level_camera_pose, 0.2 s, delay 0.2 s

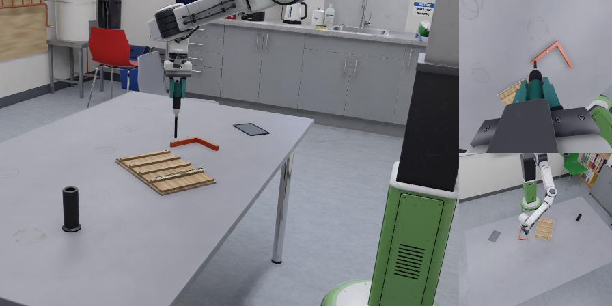R -163 479 1931, 0 100 0, 97 0 25, 30. Base. Camera 682, 2 34 94, 100 -7 0
R459620733500600500597500525030 B500500500

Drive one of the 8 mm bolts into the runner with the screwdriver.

R459621733500600500597500525000
